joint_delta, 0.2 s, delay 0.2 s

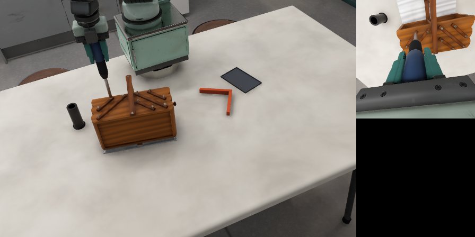R joints 24 13 -14 116 4 51 -28, 315 -265 332, 0 0 -100, 22 97 0, 34. Camera 1240 -337 920, -67 22 -70, 39 92 -8

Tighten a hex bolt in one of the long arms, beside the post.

R496490500491496519508467
